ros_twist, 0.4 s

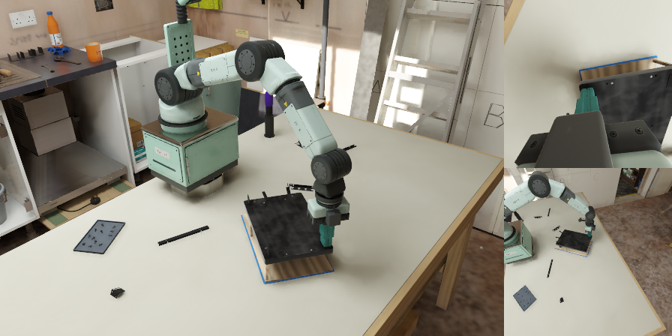R 596 -77 90, 0 0 -100, -59 -81 0, 0. Camera 1074 -875 838, -59 64 -50, 75 66 -3

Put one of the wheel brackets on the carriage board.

twist: {linear: {x: 0.001, y: 0.001, z: -0.001}, angular: {x: 0.00, y: 0.00, z: 0.00}}
gripper: {position: 0.028}
